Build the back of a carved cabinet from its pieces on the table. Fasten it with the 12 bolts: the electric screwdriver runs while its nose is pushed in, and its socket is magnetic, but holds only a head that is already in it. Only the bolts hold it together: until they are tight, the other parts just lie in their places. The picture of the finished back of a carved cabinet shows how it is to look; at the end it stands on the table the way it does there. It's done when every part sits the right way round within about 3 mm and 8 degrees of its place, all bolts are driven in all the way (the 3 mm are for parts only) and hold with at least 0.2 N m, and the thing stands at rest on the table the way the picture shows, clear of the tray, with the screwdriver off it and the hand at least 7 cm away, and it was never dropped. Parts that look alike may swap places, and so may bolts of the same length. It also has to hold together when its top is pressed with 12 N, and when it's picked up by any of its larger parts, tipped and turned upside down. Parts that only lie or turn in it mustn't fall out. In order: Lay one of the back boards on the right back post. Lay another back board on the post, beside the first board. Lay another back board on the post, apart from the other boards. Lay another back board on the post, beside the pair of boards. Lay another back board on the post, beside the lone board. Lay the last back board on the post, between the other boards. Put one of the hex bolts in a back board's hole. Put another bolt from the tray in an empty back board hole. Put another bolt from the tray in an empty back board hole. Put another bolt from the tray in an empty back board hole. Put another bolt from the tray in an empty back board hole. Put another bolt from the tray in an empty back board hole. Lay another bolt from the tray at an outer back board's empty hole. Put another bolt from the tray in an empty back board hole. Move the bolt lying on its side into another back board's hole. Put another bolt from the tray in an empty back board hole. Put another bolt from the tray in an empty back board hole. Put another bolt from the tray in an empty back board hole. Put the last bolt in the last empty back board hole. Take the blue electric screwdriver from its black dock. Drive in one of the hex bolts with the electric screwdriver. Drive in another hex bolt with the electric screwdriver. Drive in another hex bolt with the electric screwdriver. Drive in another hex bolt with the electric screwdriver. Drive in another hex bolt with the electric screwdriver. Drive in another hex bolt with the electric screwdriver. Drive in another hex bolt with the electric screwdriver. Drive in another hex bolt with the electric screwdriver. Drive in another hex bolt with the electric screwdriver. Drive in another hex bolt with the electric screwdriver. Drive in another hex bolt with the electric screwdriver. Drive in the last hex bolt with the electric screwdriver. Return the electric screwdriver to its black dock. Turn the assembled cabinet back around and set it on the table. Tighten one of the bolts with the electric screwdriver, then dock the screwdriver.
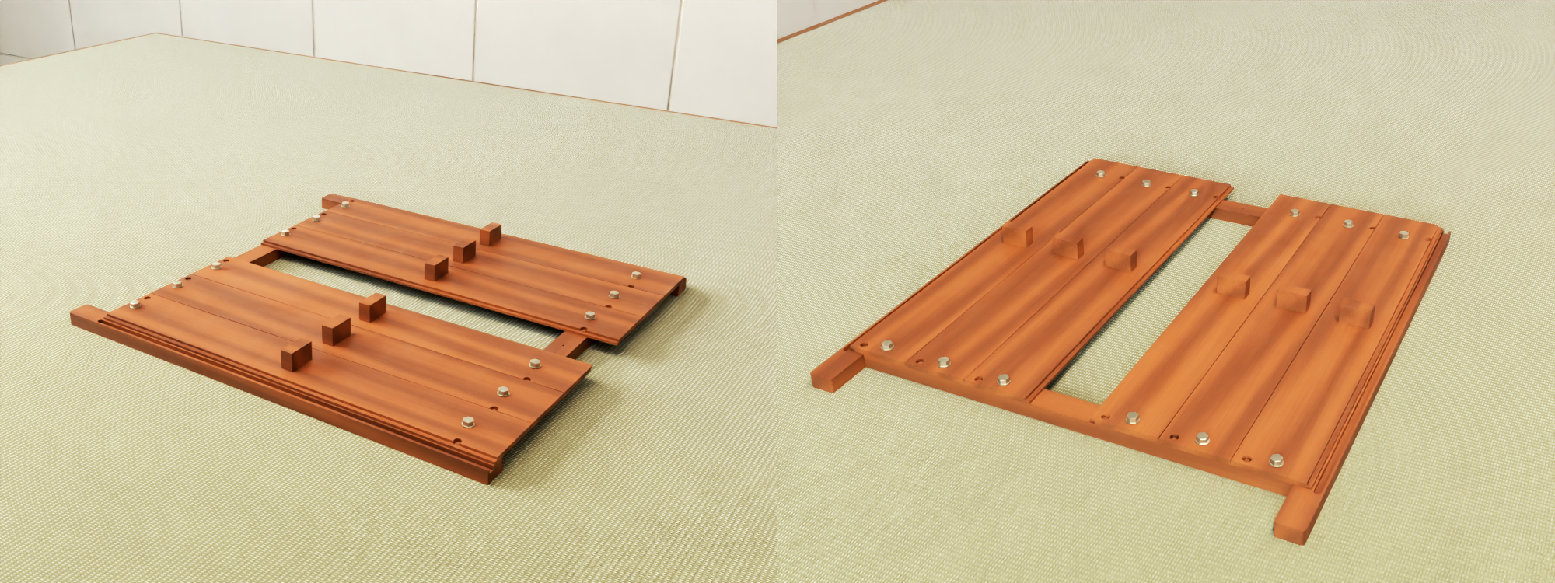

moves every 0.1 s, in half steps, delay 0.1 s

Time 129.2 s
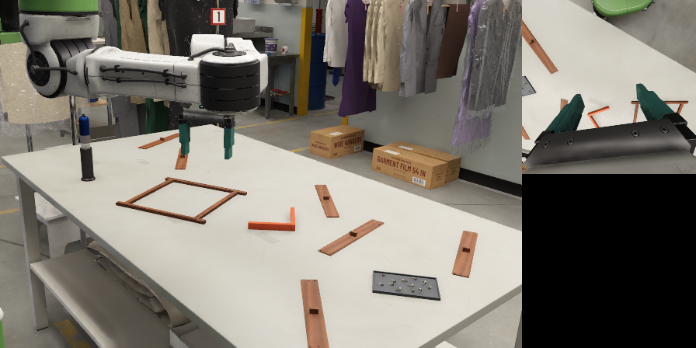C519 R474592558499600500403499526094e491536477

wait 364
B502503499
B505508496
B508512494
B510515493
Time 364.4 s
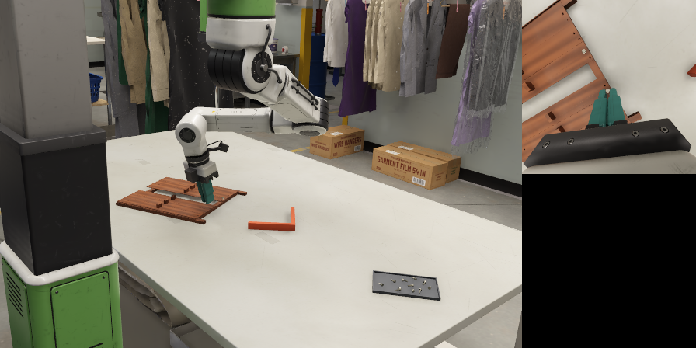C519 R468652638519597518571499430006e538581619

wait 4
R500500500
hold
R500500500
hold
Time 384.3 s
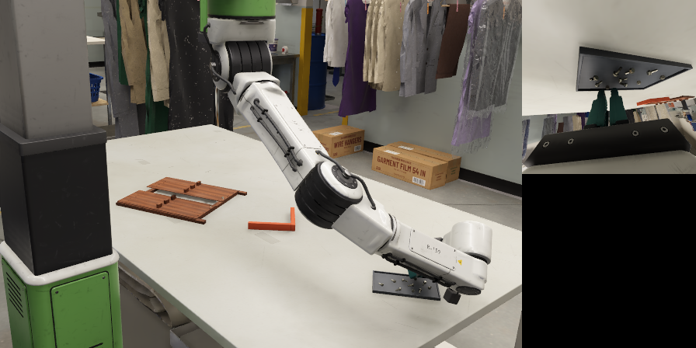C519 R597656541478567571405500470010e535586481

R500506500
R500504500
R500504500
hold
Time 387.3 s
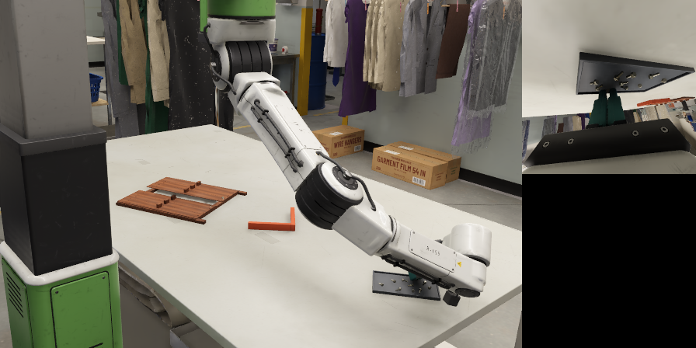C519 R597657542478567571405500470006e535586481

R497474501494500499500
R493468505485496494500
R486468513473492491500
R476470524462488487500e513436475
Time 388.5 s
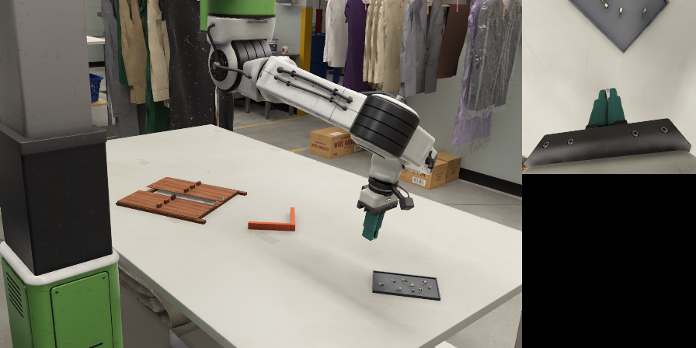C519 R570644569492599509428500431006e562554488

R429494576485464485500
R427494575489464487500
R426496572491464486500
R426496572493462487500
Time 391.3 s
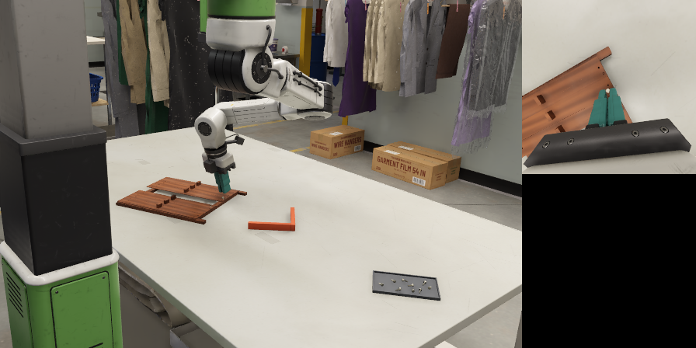C519 R479653664518597519573499432006e542571623

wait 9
R502500501
R503504504
R503506506
R503508506
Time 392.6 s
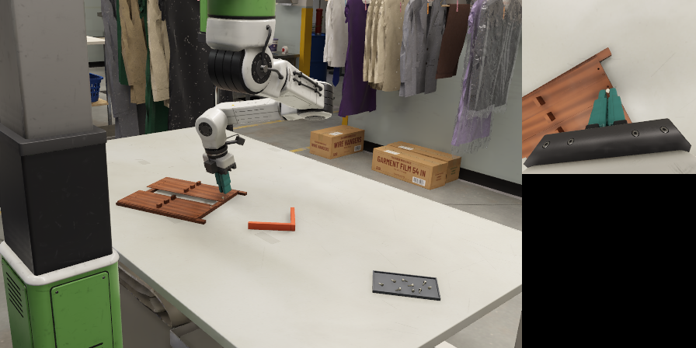C519 R480653664518597518573499432006e542571622

R505508507
R504508505
R504506502
hold
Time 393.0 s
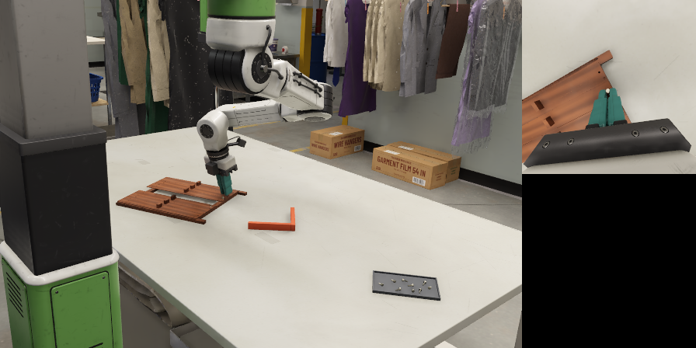C519 R481655665518597519573499432006e541572622

R500502500
hold
R499502497
hold
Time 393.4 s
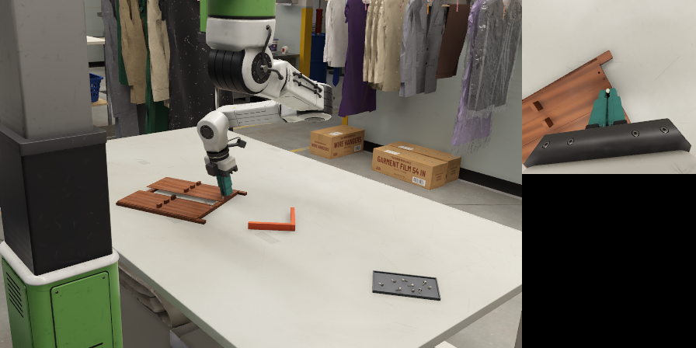C519 R481656665518597519573499432006e541572622

hold
R500500500
R498502499
hold
R498502499
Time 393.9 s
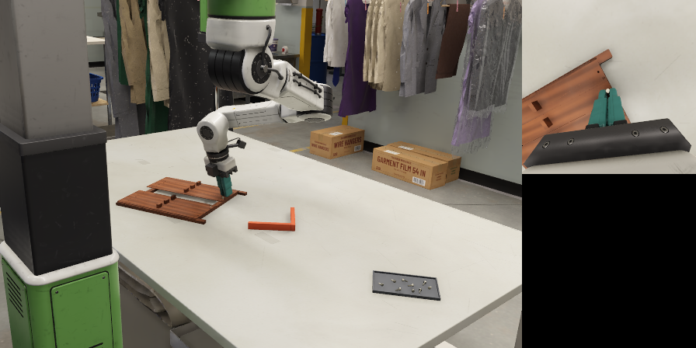C519 R481656665518597519573499432006e541572622

hold
R500502500
R500504500
hold
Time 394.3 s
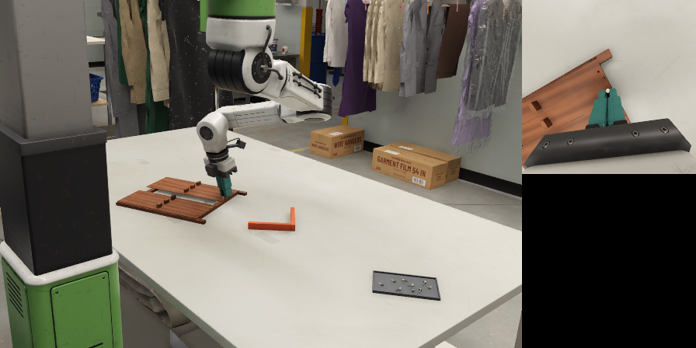C519 R481656665518596519573499432006e541572622

hold
hold
hold
R500502500
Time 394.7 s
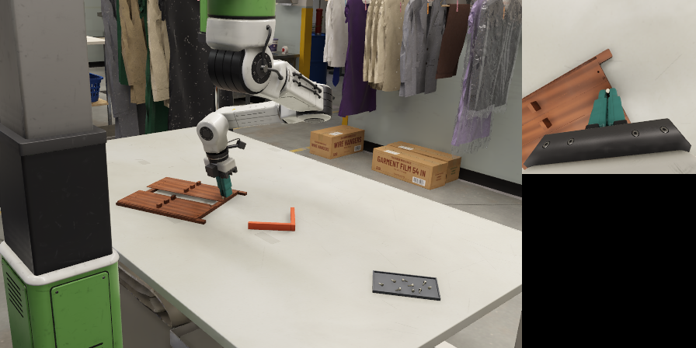C519 R481657665518597519573499432006e541572622

hold
hold
hold
hold
hold
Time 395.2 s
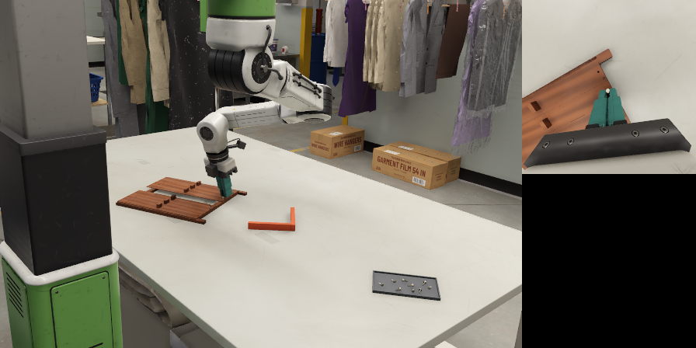C519 R481657665518597518573499432006e541572622

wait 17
R500502500500500500514
R500502500500500500504
hold
hold
hold
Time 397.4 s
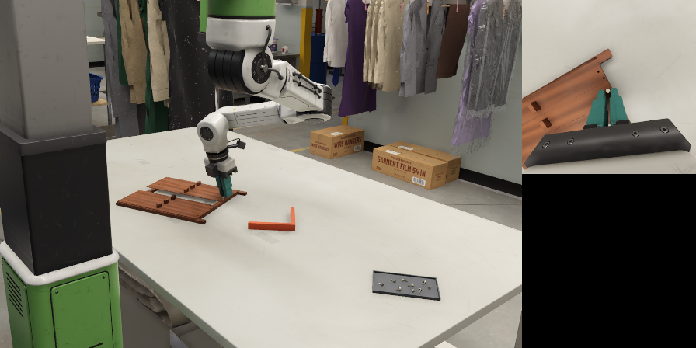C519 R481657665518597518573499432014e541572622

hold
R501500498
R501494498
R503484495500502500500
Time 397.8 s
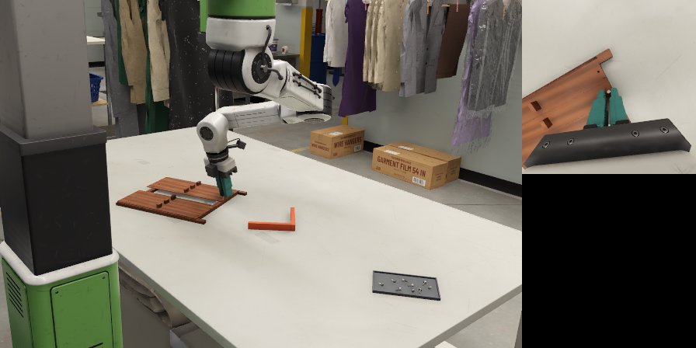C519 R481656665518597518573499432010e541572622

R505470491500504500500
R515464481499510502500
R530464464498516504500
R547470443495526504500
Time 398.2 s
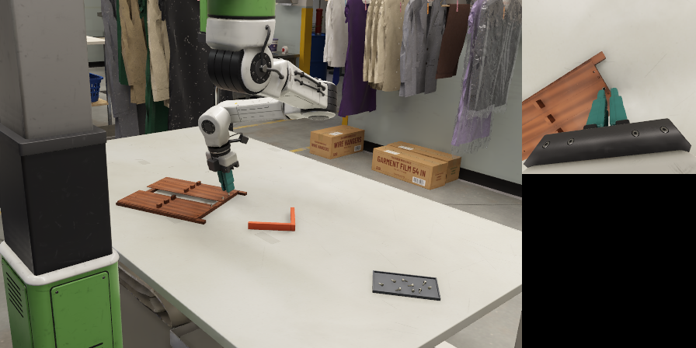C519 R483650662518597517569500428010e544570621

R557480428495532506500
R564488420495536506500
R567492418495538506500
R568494416494538508500
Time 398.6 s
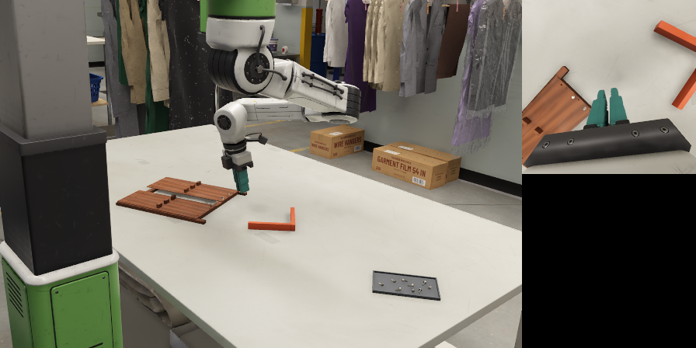C519 R496646646517598510550500413010e557570610

R571496415495538509500e566500404
R571496415496540507500
R571498415496538507500
R568498416498538508500
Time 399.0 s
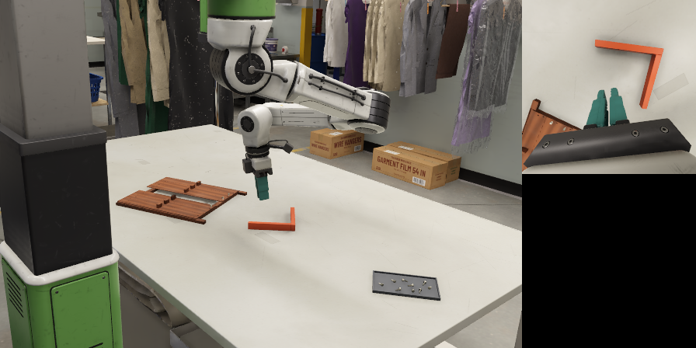C519 R511645628513599503523500403010e572570589

R566496417498538508500
R567498418498538508500
R569498419500538509500
R570498417500536509500
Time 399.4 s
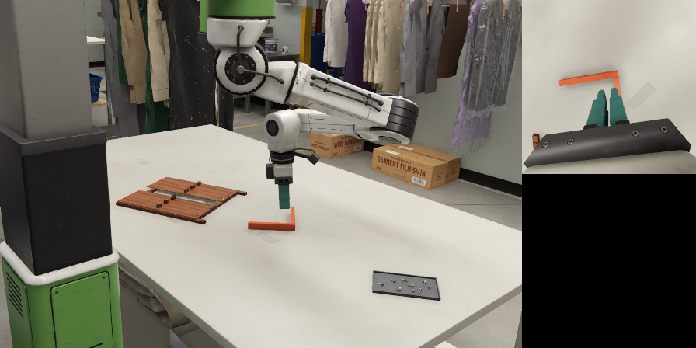C519 R526645610507600499494500400010e581569560

R569498414500536509500
R569498414501538507500e484462352
R566498417503538508500
R565500419503538508500
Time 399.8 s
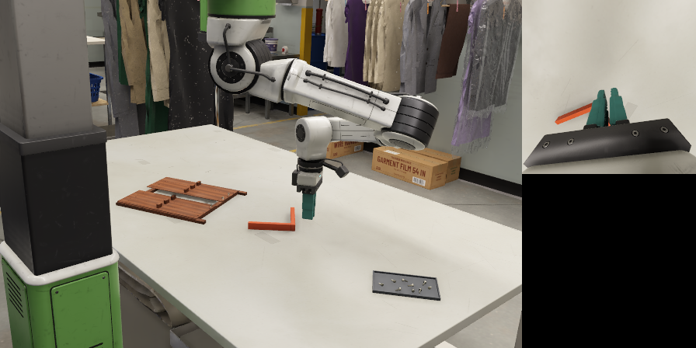C519 R540644592500600499467499406010e581563527

R568502416503538506500
R568502416503538506500
R567502418505536507500
R567502420505536507500
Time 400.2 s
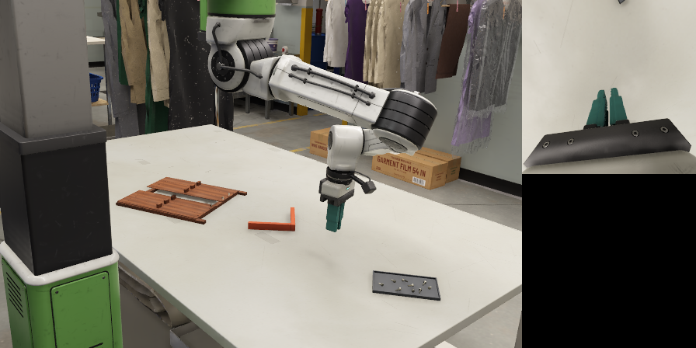C519 R555645574495600503441499419010e570555499

R567502420506536505500
R565504419506538505500
R565504419506538505500
R562506424504534505500
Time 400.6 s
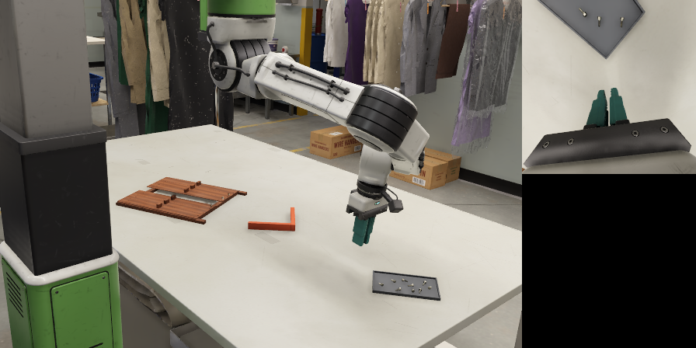C519 R569646557491599510421499439010e555551481

R556512432505530503500
R543514448505524503500
R527510465504516502500
R516506481500508500500
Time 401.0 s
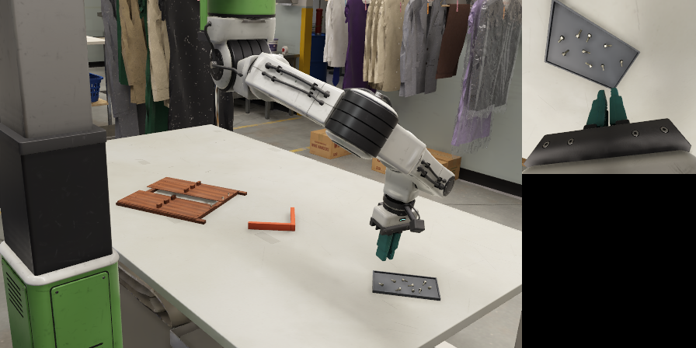C519 R580648543491598515410499456010e546551473

hold
hold
R500498500501500498500
hold
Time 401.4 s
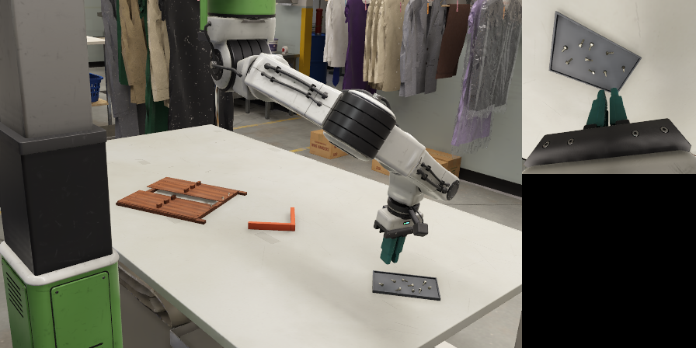C519 R581648542492598516409499458010e544552473

hold
hold
hold
hold
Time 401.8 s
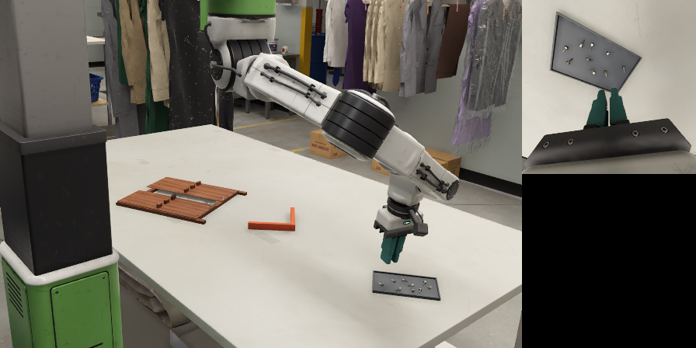C519 R581648542492598516409500458010e544552473

hold
hold
hold
hold
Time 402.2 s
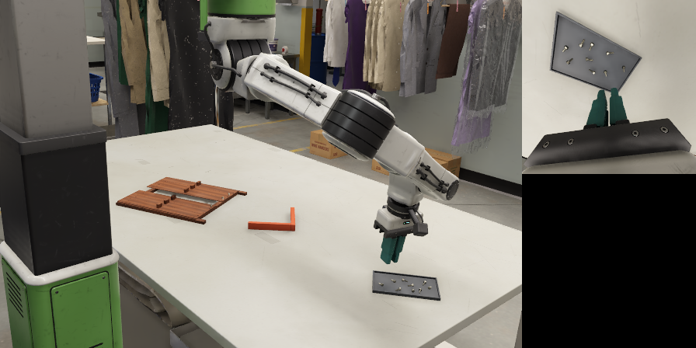C519 R581648542492598516409500458010e544552473

hold
hold
R500502500504500502500
R500506500509500505500
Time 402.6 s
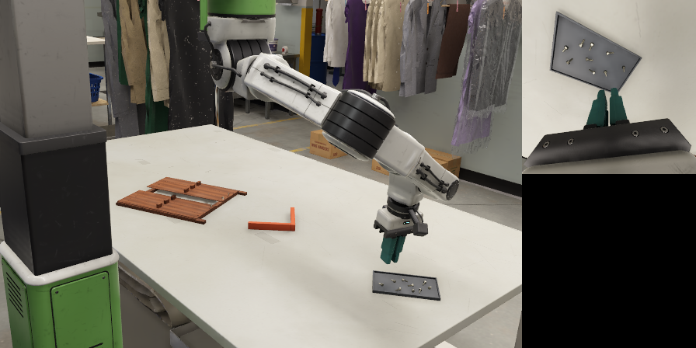C519 R581648542492598517409499458010e544552472

R502508496518502509500
R504510493528502515500
R505514491536500517500
R506516489543500518500
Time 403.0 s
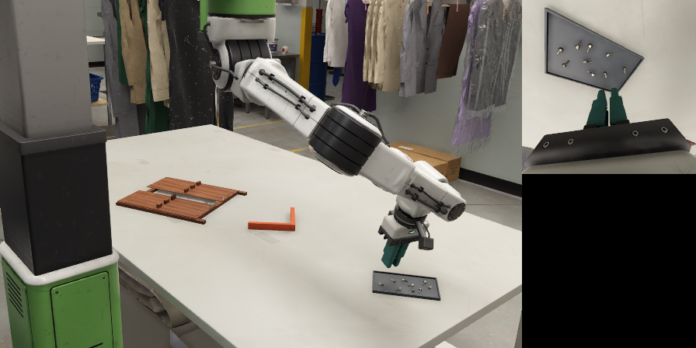C519 R582651541483592535409499458010e536562470

R506514489544502519500
R506514489543502518500
R503512490537500515500
R502510492529500513500
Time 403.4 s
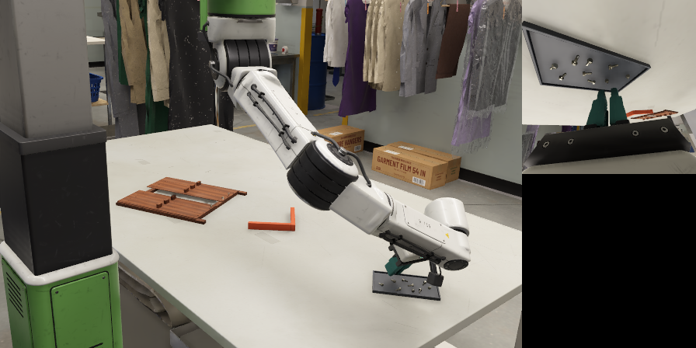C519 R583654539472574562409500459010e530576473

R503508495518500509500
R501508498507500504500
R500506500502500501500
R500506500
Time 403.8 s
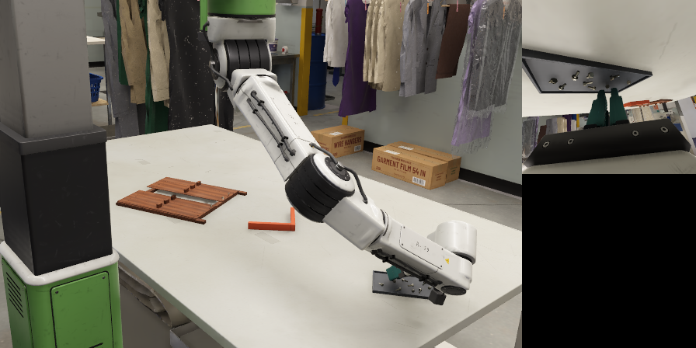C519 R583655538469567568409500459010e530581475

R500506500
R497506501
R499504502
R500504500
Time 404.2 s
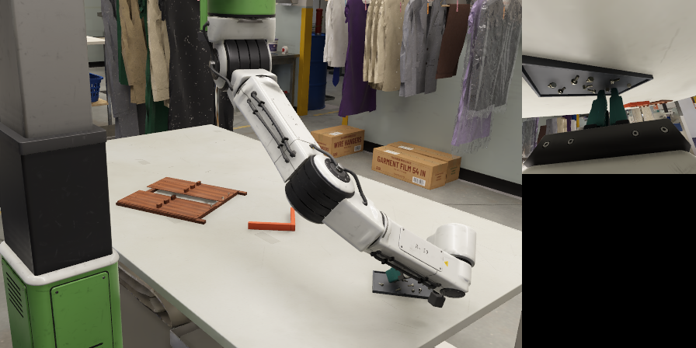C519 R583657538469567568409499459010e530581476

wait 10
R500500500500500500490
hold
hold
hold
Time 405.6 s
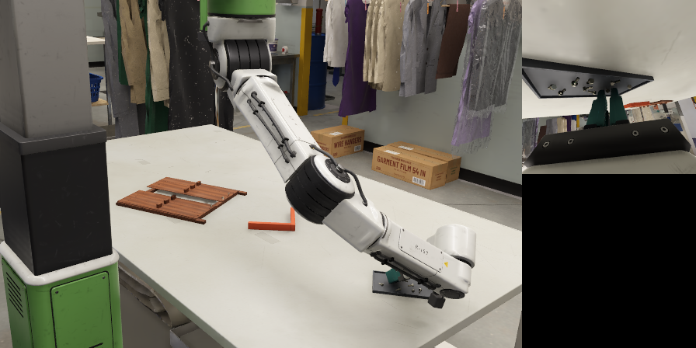C519 R583657538469567568409499459009e530581476

hold
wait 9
R500498500
R500492500
R500484500498500499500
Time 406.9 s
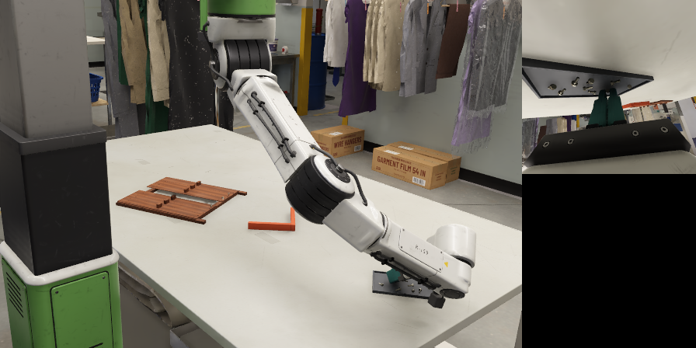C519 R583656538469567568409499459006e530581476

R499474502495498497500
R494470508488494494500
R485468517477490488500e503456477
R475472527467482481500
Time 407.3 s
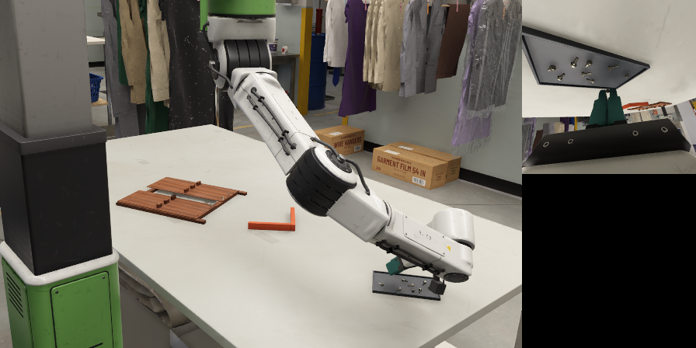C519 R582651540470575559411500455006e531574472

R461476541461472475500
R450480553462464473500
R440484563466458474500
R435486568472456476500e577448538
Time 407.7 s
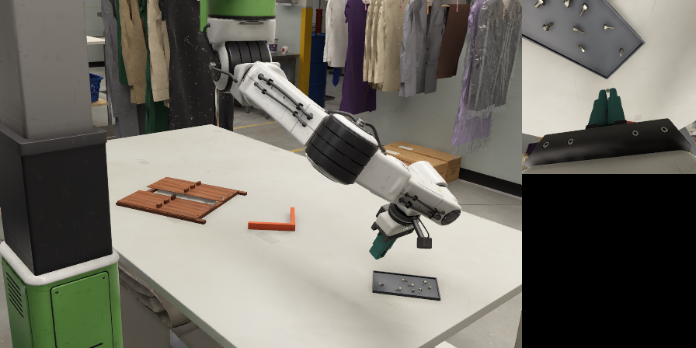C519 R572646551476593529425501434006e542558472

R435488570477454479500
R435490570483454480500
R430492574487452482500
R429492576491452482500
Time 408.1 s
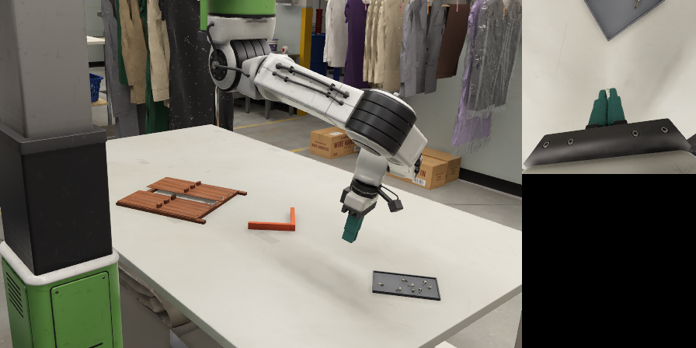C519 R557644566485598509452500412006e560552486

R428494578493450483500
R428494578494450486500
R429496576496450487500
R429498576498450486500
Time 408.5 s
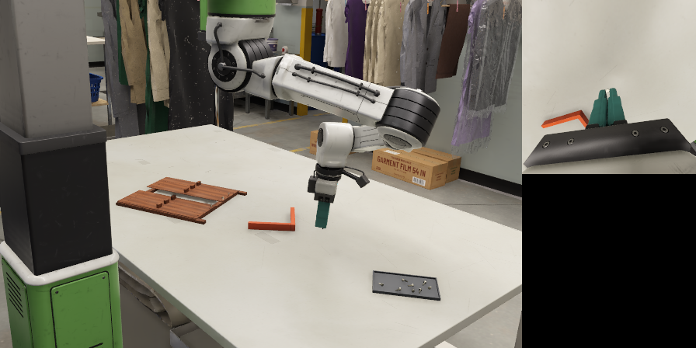C519 R544643580494600501483500401006e573555504

R429496580500450487500
R428496582502450488500
R427498579501450489500
R425500578503448490500
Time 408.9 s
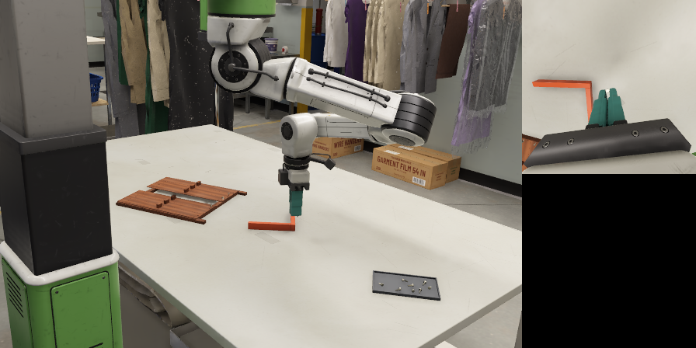C519 R526643600504600501526500403006e582565544

R423502579505448491500
R423502579505448491500
R424502582506448492500
R423502584505448494500
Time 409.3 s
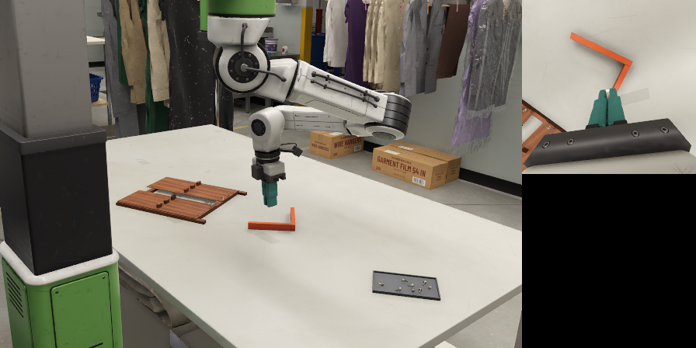C519 R510644617510599507561500421006e577569576

R424500582505448496500
R424498582506446497500
R423498584508446497500
R420498585508446497500
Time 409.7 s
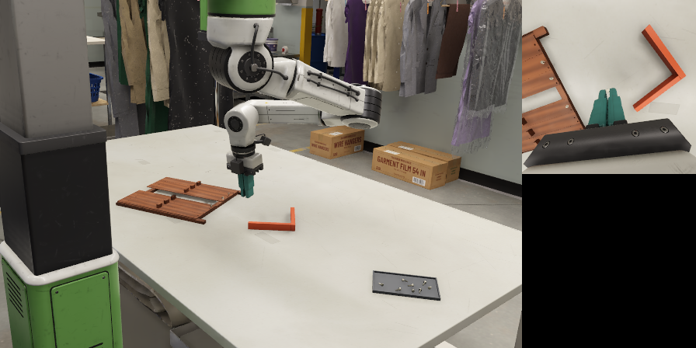C519 R495644633509599513585499447006e568569595

R422500581505448498500
R424502582505448498500
R426504581506446501500
R426504581506446501500
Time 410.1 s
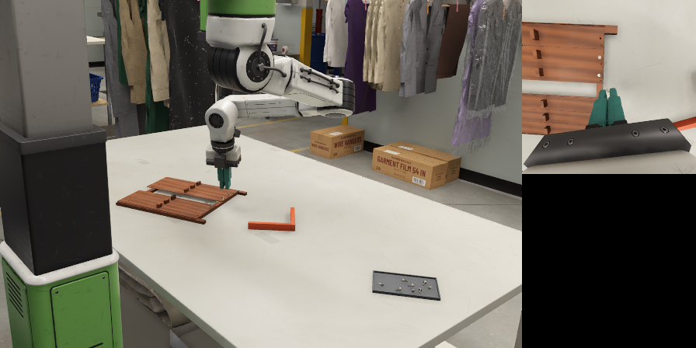C519 R478644651504598520599499484006e554567614

R427506579504448500500
R427506579504450502500
R429504580505450503500
R431506581505448503500
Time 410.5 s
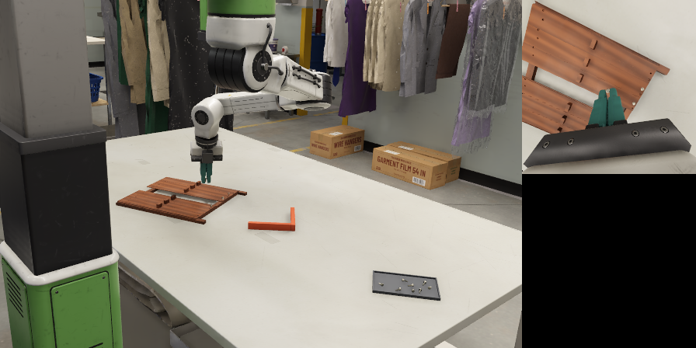C519 R460646670494597522596500528006e537565627

R429508580504448502500
R432510579504448502500
R433512578504450502500
R439514574502454501500
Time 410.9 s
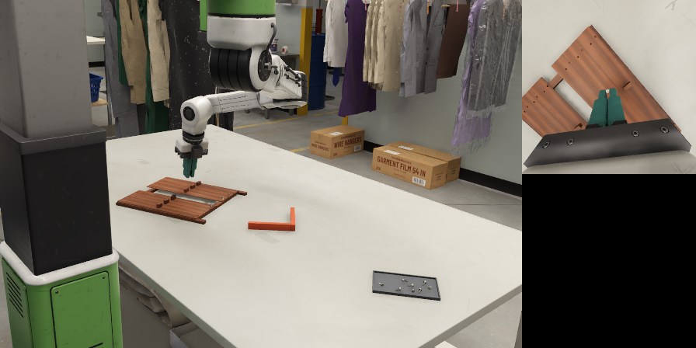C519 R446648685486597520581500559006e525565633

R445518566502458501500
R456518554502466501500
R471516534502478501500
R485510519502490501500
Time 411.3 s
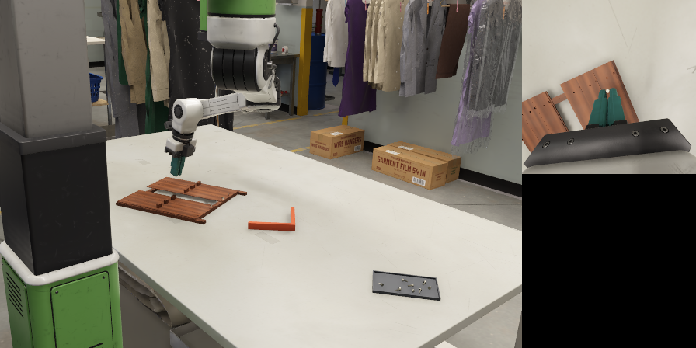C519 R434652699480597515560500580006e504570636

R495504509
hold
hold
hold
hold
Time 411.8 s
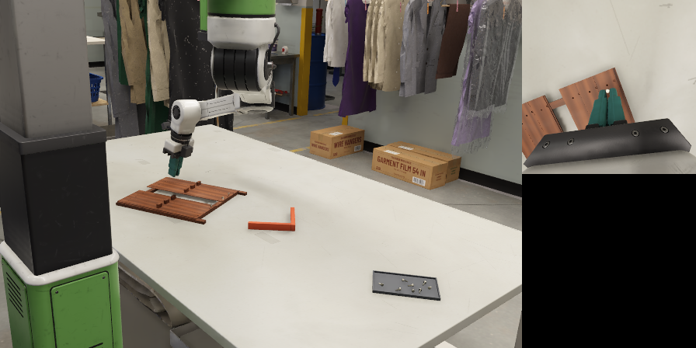C519 R433652700479597516559499581006e503570636

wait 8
R497502501
R495504502
R492508503
R491510504
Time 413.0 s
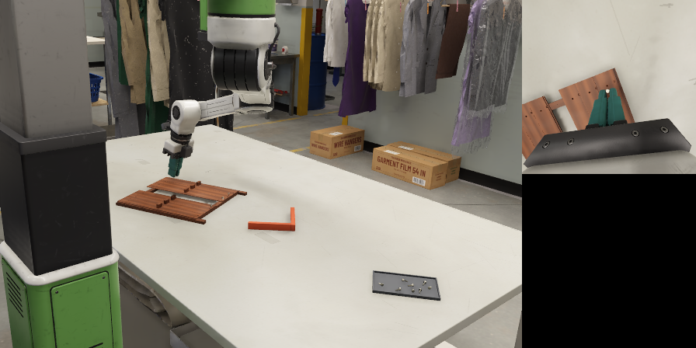C519 R433653700479597516559500581006e501571636

R489510503
R492506503
R497504501
hold
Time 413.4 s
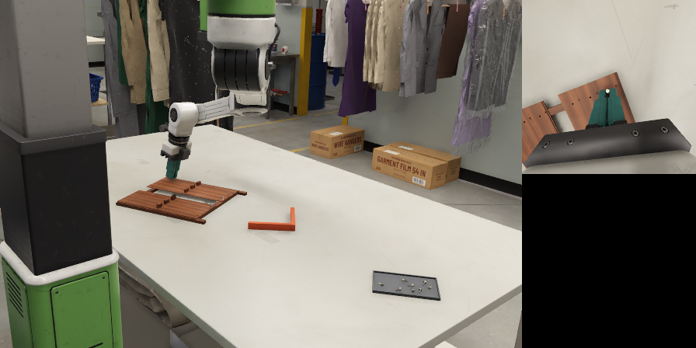C519 R431655701479597516559500581006e498572636

R501502498
hold
R500502500
hold
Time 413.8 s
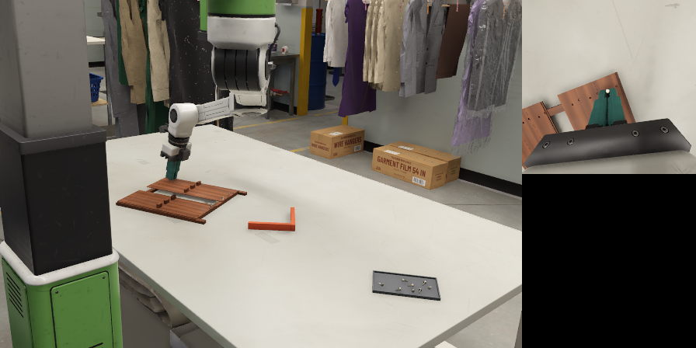C519 R431656701479597516559500581006e498572636

R500502500
hold
R500502500
R500502500
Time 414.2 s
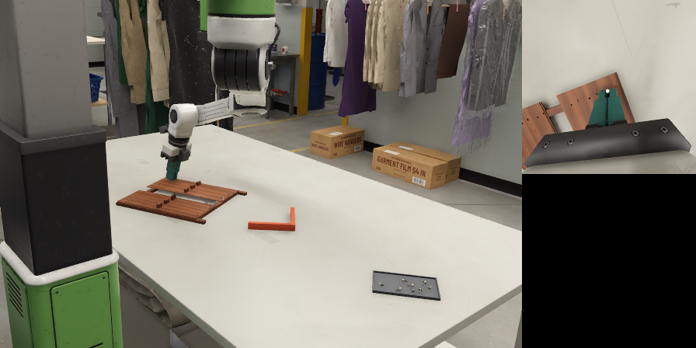C519 R431656701479597516559499581006e498572636

R501502498
hold
R500502500
hold
